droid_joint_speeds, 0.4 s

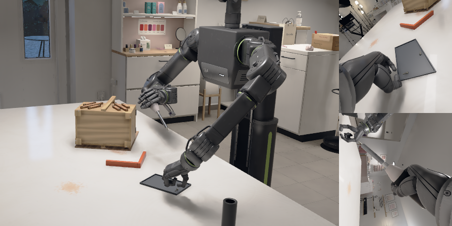R joints 29 36 -72 126 -51 -43 40, 456 21 209, 93 14 -35, 12 77 63, 0, tips 13 39 102, 17 47 104, 4 28 97, -11 39 103, -24 40 91. L joints 88 58 -136 73 -11 34 98, 493 354 25, -16 -16 -97, -71 70 0, 4, tips 14 -28 90, 15 -51 92, 5 -37 62, -8 -34 55, -18 -33 50. Torso joints 729. Base. Camera 1152 1484 622, -47 -84 -26, -88 48 4

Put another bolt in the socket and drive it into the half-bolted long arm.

[0.60, 0.40, -0.19, 0.15, 0.51, 0.42, -0.34, 1.00, 0.000, 0.000, 0.000, 0.000, 0.000, 0.000, 0.000, 0.000, 0.000, 0.000, 0.000, 0.000, 0.000, 0.000, 0.000, -0.01, 0.00, 0.01, -0.01, 0.01, 0.00, -0.01, 0.95, 0.000, 0.000, 0.000, 0.000, 0.000, 0.000, 0.000, 0.000, 0.000, 0.000, 0.000, 0.000, 0.000, 0.000, 0.000, 0.003, 0.000, 0.000, 0.000]
